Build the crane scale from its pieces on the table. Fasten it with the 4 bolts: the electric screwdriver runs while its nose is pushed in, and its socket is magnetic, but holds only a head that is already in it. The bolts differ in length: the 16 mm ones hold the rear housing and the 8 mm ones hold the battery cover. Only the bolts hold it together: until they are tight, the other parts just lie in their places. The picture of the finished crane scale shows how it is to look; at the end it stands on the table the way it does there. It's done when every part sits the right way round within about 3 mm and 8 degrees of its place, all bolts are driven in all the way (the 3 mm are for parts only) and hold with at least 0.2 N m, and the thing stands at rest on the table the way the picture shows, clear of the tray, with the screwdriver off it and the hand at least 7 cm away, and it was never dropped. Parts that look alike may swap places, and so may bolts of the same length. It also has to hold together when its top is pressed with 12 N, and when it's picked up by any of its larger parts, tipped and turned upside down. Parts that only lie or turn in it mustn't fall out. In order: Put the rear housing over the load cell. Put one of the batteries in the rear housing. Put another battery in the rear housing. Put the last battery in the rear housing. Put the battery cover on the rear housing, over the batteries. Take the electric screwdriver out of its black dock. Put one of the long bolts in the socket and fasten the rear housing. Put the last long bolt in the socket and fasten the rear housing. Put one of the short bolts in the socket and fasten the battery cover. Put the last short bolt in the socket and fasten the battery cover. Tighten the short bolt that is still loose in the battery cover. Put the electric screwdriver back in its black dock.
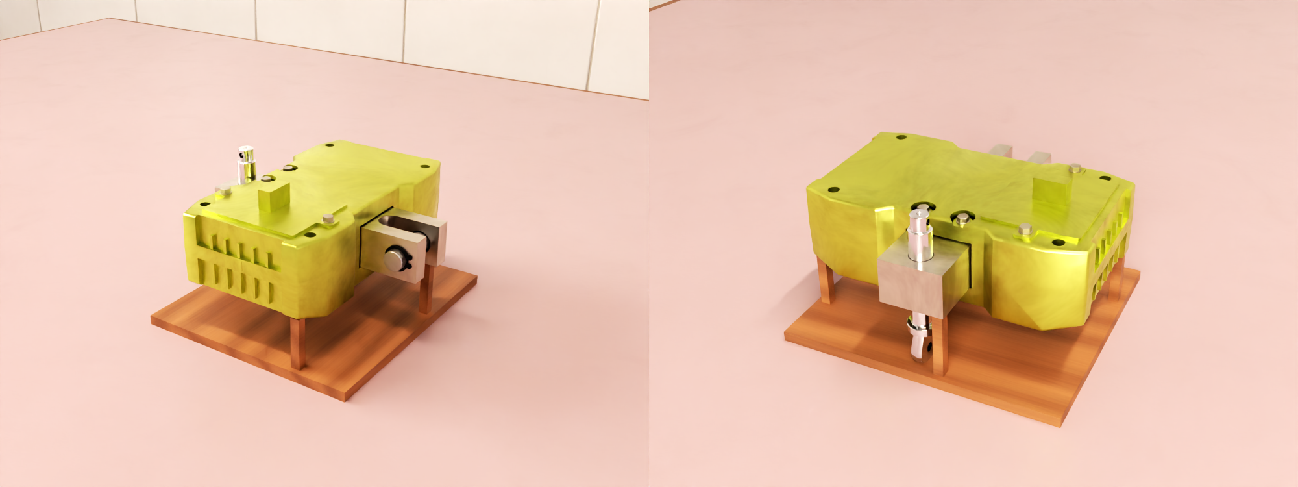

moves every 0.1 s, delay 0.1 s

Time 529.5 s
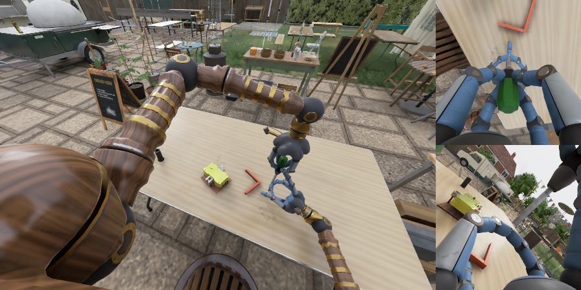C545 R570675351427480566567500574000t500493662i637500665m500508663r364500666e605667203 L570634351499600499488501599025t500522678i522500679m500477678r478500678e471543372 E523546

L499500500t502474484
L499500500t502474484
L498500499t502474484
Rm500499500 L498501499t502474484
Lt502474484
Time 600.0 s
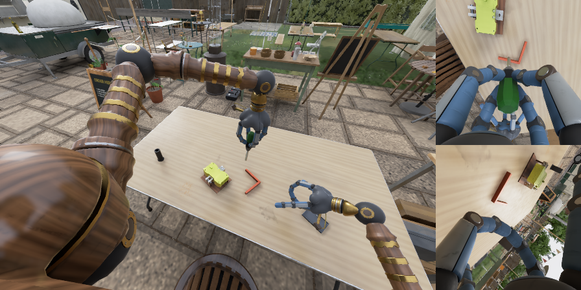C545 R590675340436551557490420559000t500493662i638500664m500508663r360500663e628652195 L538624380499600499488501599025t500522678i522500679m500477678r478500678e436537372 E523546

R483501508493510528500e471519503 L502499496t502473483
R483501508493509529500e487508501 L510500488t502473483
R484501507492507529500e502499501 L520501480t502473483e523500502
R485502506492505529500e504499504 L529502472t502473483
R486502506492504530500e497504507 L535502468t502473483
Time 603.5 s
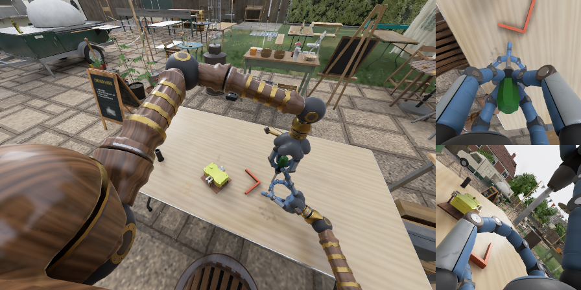C545 R570675351427480565567500574000t500493662i638500664m500508663r360500663e607666203 L570633351498600500488500599025t500522678i522500679m500477678r478500678e471541371 E523546

Lt502473483
Lt502473483
Lt502473482
Lt502473482
Lt502473483
Lt502473483
Lt502473483
Lt502473482
Lt502473482
Lt502473483
Lt502473483
Lt502473483
Lt502473483
L499500499t502473483
L499502499t502473483e503501499
L500502499t502473483
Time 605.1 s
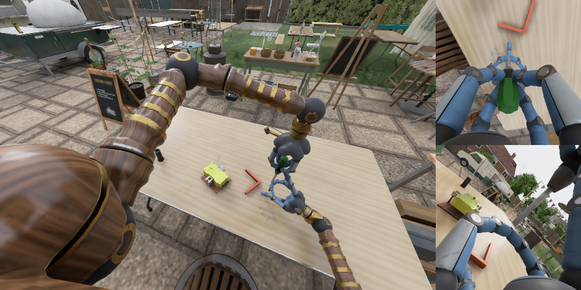C545 R570675351427480565567500574000t500493662i638500664m500508663r360500663e608666203 L570634351498600500488500599025t500522678i522500679m500477678r478500678e471541371 E523546

L500500500t502473483
L499500499t502473483
L498500499t502473483
Rm501497498 L498500499t502473483
L499500500t502473483
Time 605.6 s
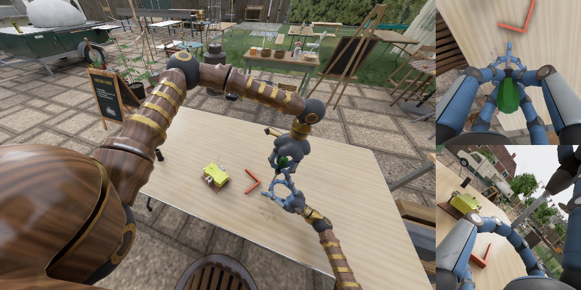C545 R570675351427480565567500574000t500493662i638500664m500508663r360500663e608666203 L571634351498600500488500599025t500522678i522500679m500477678r478500678e472541371 E523546

L499500499t502473483
L498501499t502473483i461501473
L498501499t502473483
Lt502473483
Rt500501499 L499497499500499500500t502473483
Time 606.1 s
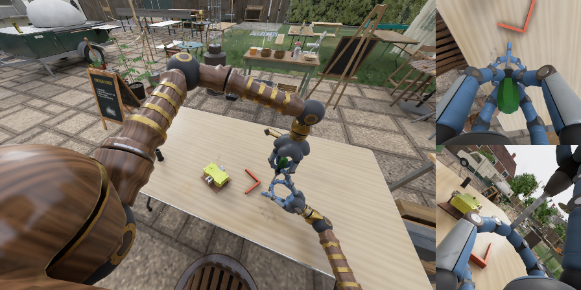C545 R570675351427480565567500574000t500492663i638500664m500508663r360500663e608666203 L571635351498600500488500599025t500522678i522500679m500477678r478500678e472542371 E523546

L499495499500496500500t502473483
L498496499500489500500t502473483r538499473
R499499499 L498498499500485500500t502473483e501497499
Rm499498499 L498501500500488500500t502473483
L499502500t502473483
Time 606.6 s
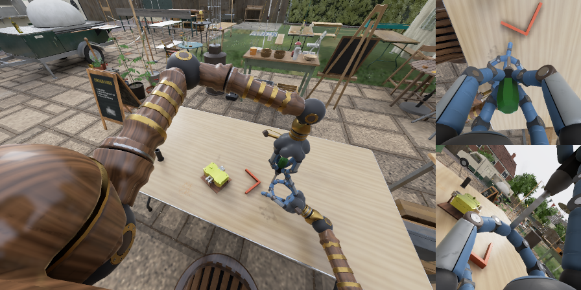C545 R570675351427480565567500574000t500492663i638500664m501508663r360500663e608666203 L571635350498600499472500596025t500522678i522500679m500477678r478500678e472541371 E523546

L499499499500498500500t502473483
L498495499500496500500t502473483
L498495499500489499500t502473483
L498497499500484499500t502473483e500497500
L499501499500488500500t502473483
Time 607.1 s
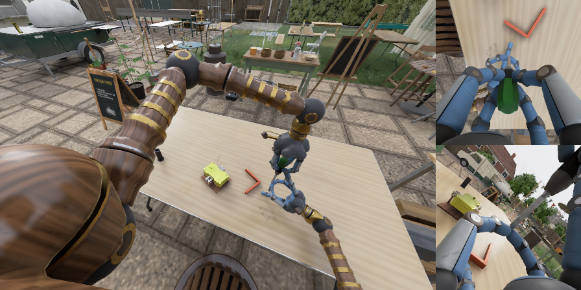C545 R570675351427480565567500574000t500492663i638500664m500508663r360500663e608666203 L570634351499600499459500591025t500522678i522500679m500477678r478500678e472540371 E523546

Rm501498498 L499502499500495500500t502473483
L499499499500498500500t502473483
L499495499500496500500t502473483
L499495499500489499500t502473483
L498498500500485499500t502473483e500497499
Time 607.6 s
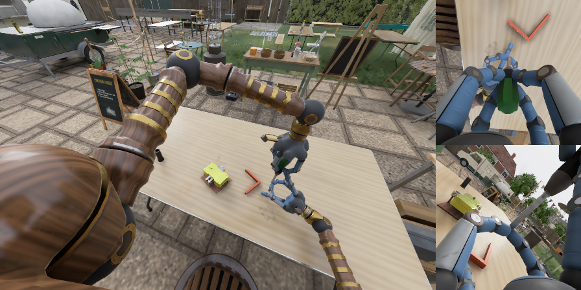C545 R570675351427480565567500574000t500492663i638500664m501508663r360500663e607666203 L571635350498600499447500585025t500522678i522500679m500477678r478500678e472540370 E523546

Rm499498499 L498501500500489500500t502473483
L499502499500494500500t502473483
L499498499t502473483
Rm501498499 L498495500500496500500t502473483
L498495500500489500500t502473483
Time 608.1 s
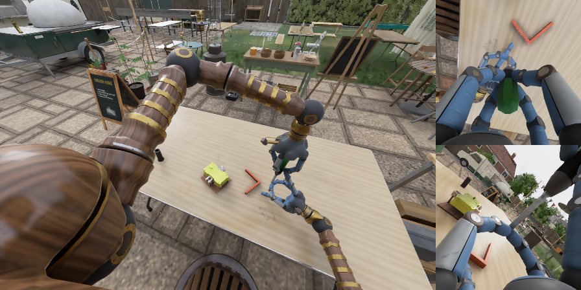C545 R570675351427480565567500574000t500492663i638500664m500508663r360500663e607666203 L571635350499600499435500576025t500522678i522500679m500477678r478500678e472539370 E523546

Rt500502499 L498497499500485499500t502473483
L498501499500489499500t502473483e501499499
L498503499500495500500t502473483
L499499499499497500500t502473483
L499496499499496499500t502473483
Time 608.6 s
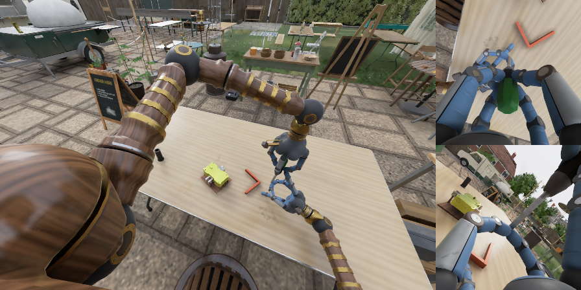C545 R570675351427480565567500574000t500492663i638500664m500508663r360500663e608666203 L571635350499600499422500563025t500522678i522500679m500477678r478500678e472537370 E523546

L499496499500489499500t502473483
L499498499500484500500t502473483
Rm499498498 L499500499500489500500t502473483
L499502499500495500500t502474483e502500500
Lt502474483
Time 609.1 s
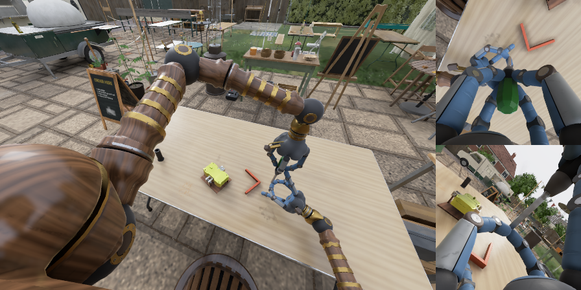C545 R570675351427480565567500574000t500493663i638500664m500508663r360500663e608666203 L571635350499600498412500548025t500522678i522500679m500477678r478500678e472537370 E523546

Rt500501499m501497498 Lt502474483
L498497500t502474483
L497495500t502474483
L497493499t502474483
L498492499t502474483
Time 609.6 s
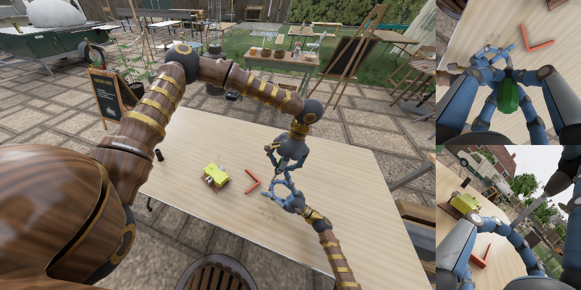C545 R570675351427480565567500574000t500493662i638500664m501507663r360500663e608666203 L570635350499600498412500547025t500522678i522500679m500477678r478500678e472536369 E523546

Rm499498499 L498491500t502474483
L496490501t502474483
L492491503t502473483
L489492504t502473483
L486493505t502474483e488495501
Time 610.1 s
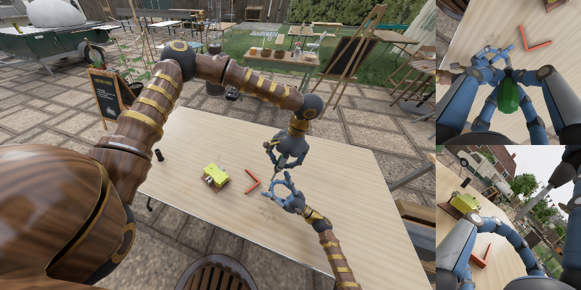C545 R570675351427480565567500574000t500493662i638500664m500507663r360500663e607666203 L568631351499600498412500547025t500522678i522500679m500477678r478500678e470534369 E523546

L486495505t502474483
L491497502t502474483
Lt502473483
Lt502473483
Lt502474483
